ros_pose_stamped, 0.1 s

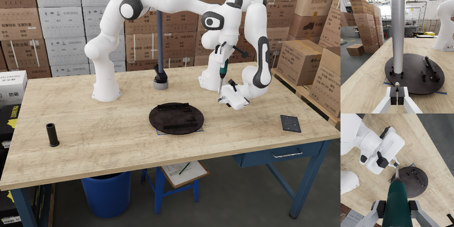R 459 211 358, -1 0 -100, 75 -67 0, 36. L 458 222 137, 11 -98 -15, -99 -11 0, 2. Camera 1710 -426 961, -80 23 -56, 26 97 4
right_pose: {position: {x: 0.4592, y: 0.2110, z: 0.3582}, orientation: {x: -0.913, y: -0.409, z: 0.002, w: 0.001}}
right_gripper: {position: 0.0365}
left_pose: {position: {x: 0.4579, y: 0.2216, z: 0.1374}, orientation: {x: 0.564, y: -0.506, z: 0.487, w: 0.435}}
left_gripper: {position: 0.0017}

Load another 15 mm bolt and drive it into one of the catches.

right_pose: {position: {x: 0.4607, y: 0.2114, z: 0.3457}, orientation: {x: -0.913, y: -0.409, z: 0.003, w: 0.001}}
right_gripper: {position: 0.0266}
left_pose: {position: {x: 0.4578, y: 0.2218, z: 0.1374}, orientation: {x: 0.564, y: -0.506, z: 0.487, w: 0.435}}
left_gripper: {position: 0.0004}
